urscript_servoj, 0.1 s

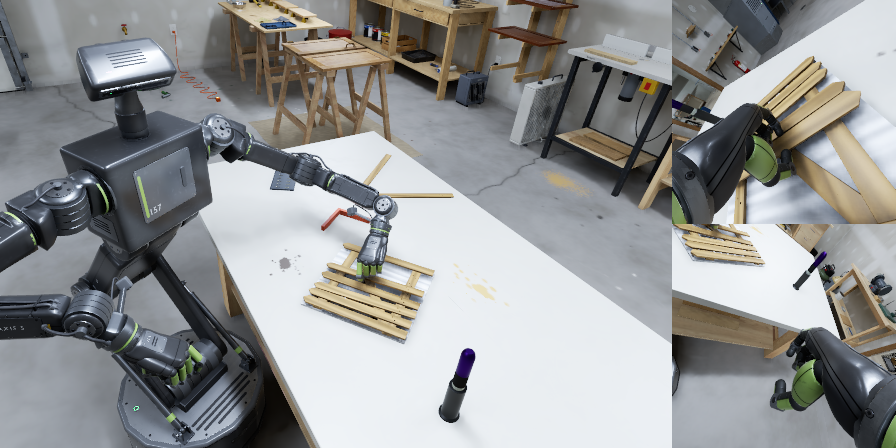R joints 78 85 -83 125 82 -49 7, 400 -287 173, 0 0 -100, 82 57 0, 25, tips 16 19 106, 16 75 107, 6 44 74, -10 40 66, -22 40 59. L joints 40 47 -38 64 100 -76 -88, 507 321 21, 8 -10 -99, -13 98 -11, 12, tips 17 -28 106, 18 -66 107, 6 -45 63, -10 -43 56, -22 -42 51. Torso joints 400. Base. Camera 923 -586 942, -41 70 -59, 85 53 4
servoj([1.3539, 1.4835, -1.4537, 2.1863, 1.4233, -0.8590, 0.1226]) # right
rq_move(189) # right
set_thumb([0.016, 0.019, 0.106]) # right
set_index([0.016, 0.075, 0.107]) # right
set_middle([0.006, 0.044, 0.074]) # right
set_ring([-0.010, 0.040, 0.066]) # right
set_little([-0.022, 0.040, 0.059]) # right
servoj([0.7062, 0.8200, -0.6557, 1.1091, 1.7470, -1.3314, -1.5299]) # left
rq_move(223) # left
set_thumb([0.017, -0.028, 0.106]) # left
set_index([0.018, -0.066, 0.107]) # left
set_middle([0.006, -0.045, 0.063]) # left
set_ring([-0.010, -0.043, 0.056]) # left
set_little([-0.022, -0.042, 0.051]) # left
set_torso([0.400])
set_base([0.000, 0.000, 0.0000])

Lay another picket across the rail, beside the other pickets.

servoj([1.3537, 1.4825, -1.4539, 2.1852, 1.4232, -0.8593, 0.1226]) # right
set_thumb([0.016, 0.020, 0.106]) # right
set_ring([-0.010, 0.040, 0.065]) # right
set_little([-0.022, 0.040, 0.060]) # right
servoj([0.6838, 0.8267, -0.6481, 1.1300, 1.7451, -1.3040, -1.5359]) # left
rq_move(255) # left
set_thumb([0.018, -0.034, 0.104]) # left
set_index([0.019, -0.060, 0.105]) # left
set_middle([0.006, -0.044, 0.063]) # left
set_ring([-0.011, -0.043, 0.056]) # left
set_little([-0.021, -0.041, 0.051]) # left
set_base([0.000, 0.000, -0.0002])
